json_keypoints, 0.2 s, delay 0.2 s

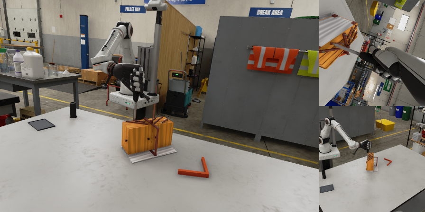R 560 527 311, 48 82 -32, -86 51 2, 0, tips 92 136 113, 31 50 89, 8 51 79, -17 52 71, -42 62 70. Base. Camera 1173 1024 503, -81 -51 -30, -56 82 10
{"arm": {"points": [502.7, 428.9, 350.1, 568.8, 521.6, 310.9, 551.6, 531.9, 311.3], "thumb": [91.6, 135.8, 113.2], "index": [31.0, 50.1, 89.2], "middle": [8.0, 51.4, 78.7], "ring": [-16.9, 52.4, 70.6], "little": [-41.8, 62.1, 70.4]}, "base": [0.0, 0.0, 0.000]}

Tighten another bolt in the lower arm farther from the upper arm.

{"arm": {"points": [502.5, 428.4, 348.8, 568.6, 520.8, 308.9, 551.0, 531.3, 309.3], "thumb": [90.9, 135.3, 113.4], "index": [31.1, 50.5, 86.6], "middle": [7.7, 53.8, 78.9], "ring": [-17.0, 54.6, 68.7], "little": [-41.9, 63.0, 69.9]}, "base": [0.0, 0.1, 0.000]}
